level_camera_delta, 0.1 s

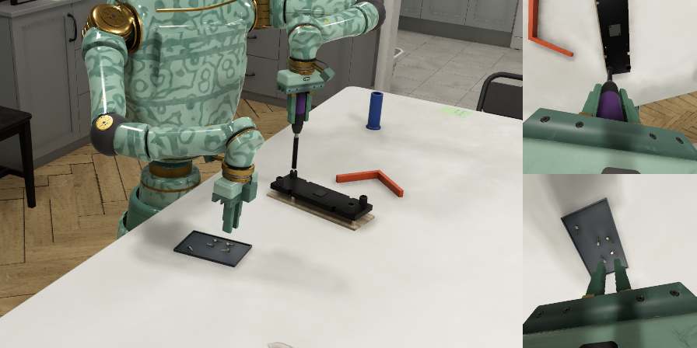R -31 787 1425, -8 100 3, 50 1 87, 16. L 122 647 1740, 0 100 0, -86 0 -50, 30. Base. Camera 851, 2 42 91, 100 -5 0

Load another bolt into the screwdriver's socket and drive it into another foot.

R488506490501469500500 L500499500500500500470
